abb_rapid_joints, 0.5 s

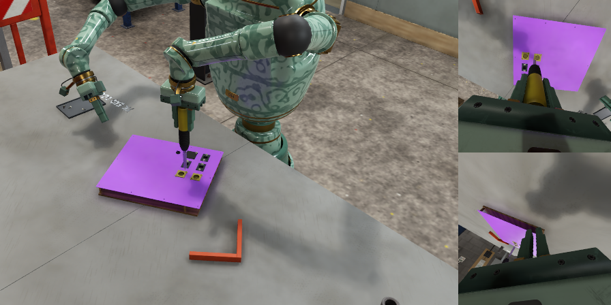R joints 70 56 -81 86 -85 69 33, 502 -236 81, 0 63 -78, -60 -62 -50, 8. L joints 124 24 -121 108 130 -77 119, 449 101 210, -1 0 -100, 41 -91 0, 30. Torso joints 301. Base. Camera 1139 922 972, -57 -53 -63, -71 71 4
T_ROB_R: MoveAbsJ [69.9,56.1,-80.5,86.2,-85.1,69.0,32.5], vmax, fine, tool0;
T_ROB_R: g_MoveTo 7.9;
T_ROB_L: MoveAbsJ [123.7,24.3,-120.7,107.7,129.8,-77.4,119.2], vmax, fine, tool0;
T_ROB_L: g_MoveTo 29.8;
Set_torso [300.8];
Set_base [0.0,0.0,0.0];

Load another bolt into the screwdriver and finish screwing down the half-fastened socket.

T_ROB_R: MoveAbsJ [75.6,59.9,-85.1,84.8,-95.3,75.5,71.4], vmax, fine, tool0;
T_ROB_R: g_MoveTo 8.9;
T_ROB_L: MoveAbsJ [123.8,24.4,-120.7,107.8,130.0,-77.5,119.2], vmax, fine, tool0;
T_ROB_L: g_MoveTo 20.0;
Set_base [0.0,-0.1,0.0];
